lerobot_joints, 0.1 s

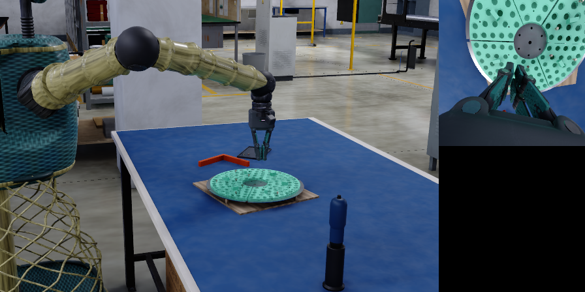R joints 136 58 32 97 -72 -74 -47, 725 -515 103, -2 -7 -100, -95 30 0, 6. Torso joints 503. Base. Camera -30 -2162 646, 33 90 -27, 94 -35 0
{"j1.pos": 135.6, "j2.pos": 58.2, "j3.pos": 31.7, "j4.pos": 97.5, "j5.pos": -72.4, "j6.pos": -73.8, "j7.pos": -47.4, "grip.pos": 5, "t1.pos": 502.9, "forward.pos": 0.0, "left.pos": 0.0, "turn_left.pos": 0.0}

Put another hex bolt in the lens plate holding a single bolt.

{"j1.pos": 138.9, "j2.pos": 62.4, "j3.pos": 29.0, "j4.pos": 97.6, "j5.pos": -71.8, "j6.pos": -73.7, "j7.pos": -36.0, "grip.pos": 0, "t1.pos": 502.4, "forward.pos": 0.0, "left.pos": 0.1, "turn_left.pos": 0.0}
